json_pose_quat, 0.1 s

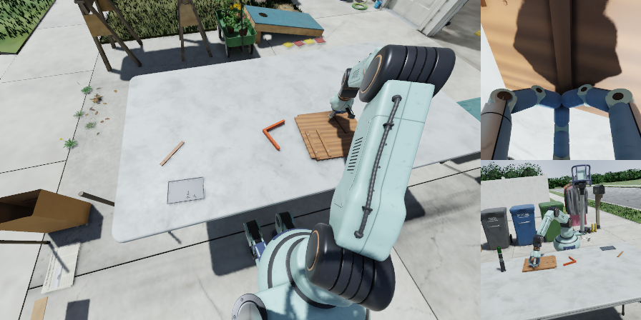R 514 -432 30, 18 -31 -93, 53 83 -18, 2, tips 0 -8 132, 8 5 133, -7 5 132. Base. Head -14 62. Camera 41 194 650, 46 -11 -88, -24 -97 0
{"arm": {"position": [0.514, -0.432, 0.030], "rotation": [0.129, 0.261, 0.948, -0.130], "gripper": 0.002, "thumb": [0.000, -0.008, 0.132], "index": [0.008, 0.005, 0.133], "middle": [-0.007, 0.005, 0.132]}, "base": [0.000, 0.000, 0.000], "head": [-0.245, 1.081]}

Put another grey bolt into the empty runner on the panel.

{"arm": {"gripper": 0.004, "thumb": [0.000, -0.009, 0.132], "index": [0.009, 0.005, 0.133], "middle": [-0.009, 0.006, 0.132]}, "head": [-0.247, 1.079]}
